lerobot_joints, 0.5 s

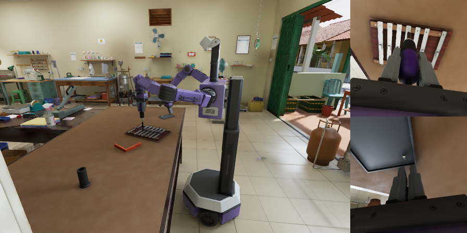R joints 124 16 11 89 119 65 -47, 508 -323 30, -18 -27 -95, 83 -55 0, 8. L joints 112 54 78 95 -39 -115 -23, 527 268 225, 1 -1 -100, 98 -19 1, 31. Torso joints 679. Base. Camera -65 1325 581, 29 -90 -33, -95 -30 0
{"right_j1.pos": 124.3, "right_j2.pos": 15.7, "right_j3.pos": 11.1, "right_j4.pos": 89.0, "right_j5.pos": 118.6, "right_j6.pos": 65.0, "right_j7.pos": -47.5, "right_grip.pos": 9, "left_j1.pos": 112.1, "left_j2.pos": 54.0, "left_j3.pos": 77.5, "left_j4.pos": 95.0, "left_j5.pos": -38.6, "left_j6.pos": -114.8, "left_j7.pos": -23.1, "left_grip.pos": 32, "t1.pos": 679.5, "forward.pos": 0.0, "left.pos": 0.0, "turn_left.pos": 0.0}

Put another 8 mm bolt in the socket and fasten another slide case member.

{"right_j1.pos": 122.6, "right_j2.pos": 14.5, "right_j3.pos": 12.2, "right_j4.pos": 87.0, "right_j5.pos": 118.8, "right_j6.pos": 65.7, "right_j7.pos": -47.2, "right_grip.pos": 10, "left_j1.pos": 112.2, "left_j2.pos": 54.0, "left_j3.pos": 77.6, "left_j4.pos": 95.1, "left_j5.pos": -38.5, "left_j6.pos": -114.9, "left_j7.pos": -23.0, "left_grip.pos": 0, "t1.pos": 679.6, "forward.pos": 0.0, "left.pos": 0.0, "turn_left.pos": 0.0}
